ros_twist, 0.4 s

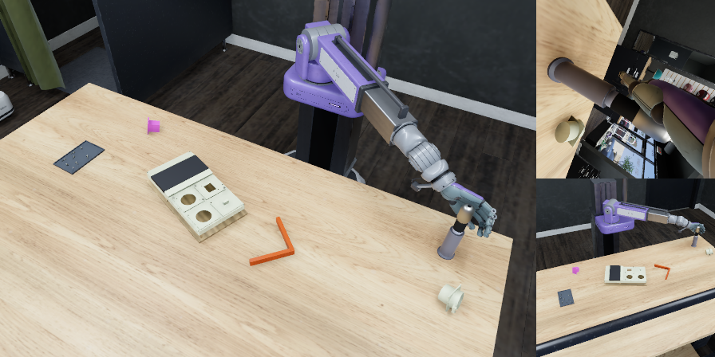R 576 651 138, 83 39 -40, -49 86 -15, 0, tips 64 96 80, 23 88 110, 5 92 116, -13 87 111, -33 76 96. Base. Camera 1426 509 1021, -62 -33 -71, -48 88 1

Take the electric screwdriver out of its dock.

twist: {linear: {x: -0.027, y: -0.029, z: 0.001}, angular: {x: 0.12, y: -0.16, z: -0.07}}
gripper: {position: 0.000}
thumb: {thumb_x: 0.000, thumb_y: 0.000, thumb_z: 0.000}
index: {index_x: 0.000, index_y: 0.000, index_z: 0.000}
middle: {middle_x: 0.000, middle_y: 0.000, middle_z: 0.000}
ring: {ring_x: 0.000, ring_y: 0.000, ring_z: 0.000}
little: {little_x: 0.000, little_y: 0.000, little_z: 0.000}
cmd_vel: {linear: {x: 0.000, y: 0.000}, angular: {z: 0.000}}
